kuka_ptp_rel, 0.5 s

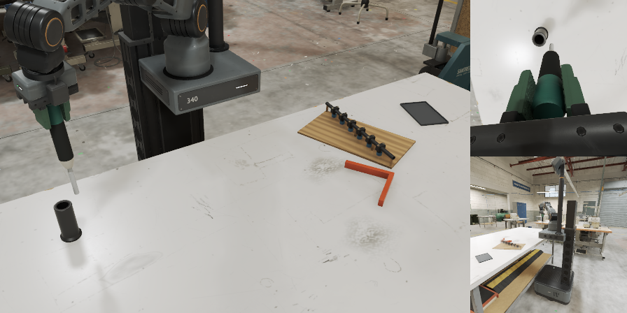R joints 48 53 41 -10 91 -65, 432 -462 310, -20 -3 -98, -29 96 3, 30. Torso joints 525. Base. Camera 1267 -544 732, -71 42 -57, 51 86 -1

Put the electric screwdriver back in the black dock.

PTP_REL {A1 2.30, A2 4.58, A3 -8.05, A4 0.32, A5 1.52, A6 -6.40}
GRIP(0.0)
